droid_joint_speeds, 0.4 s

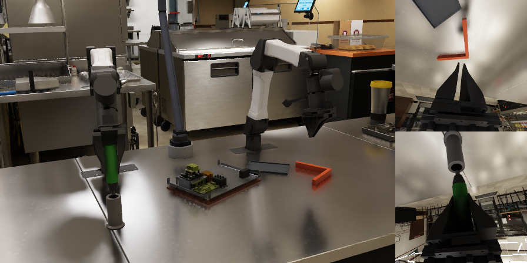R joints -10 9 93 39 90 0, 488 -379 921, 63 -11 -77, 18 98 0, 30. L joints -8 8 92 68 90 0, 374 343 896, 21 3 -98, -14 99 0, 9. Camera 1538 -589 1307, -89 38 -26, 40 92 -2

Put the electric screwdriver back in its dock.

[0.00, 0.00, 0.23, -0.20, 0.01, 0.00, 0.73, 0.00, 0.00, 0.00, 0.00, 0.00, 0.00, 0.88]
